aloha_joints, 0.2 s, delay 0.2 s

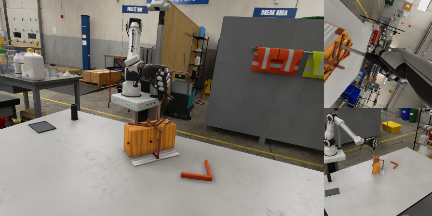R joints -43 10 119 -54 -48 -17, 462 565 318, 68 65 -33, -69 72 0, 0, tips 92 136 113, 31 50 89, 8 51 78, -17 52 67, -42 62 70. Torso joints 482. Base. Camera 1173 1024 503, -81 -51 -30, -56 82 10
[-0.754, 0.173, 2.072, -0.941, -0.846, -0.301, 0.00, 0.092, 0.136, 0.113, 0.031, 0.050, 0.089, 0.008, 0.051, 0.078, -0.017, 0.052, 0.067, -0.042, 0.062, 0.070, 0.482, 0.000, 0.000, 0.000]

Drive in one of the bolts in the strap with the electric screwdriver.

[-0.679, 0.189, 2.023, -1.040, -0.892, -0.199, 0.00, 0.091, 0.135, 0.113, 0.031, 0.051, 0.087, 0.008, 0.054, 0.079, -0.018, 0.054, 0.066, -0.042, 0.063, 0.070, 0.482, 0.000, 0.000, 0.000]
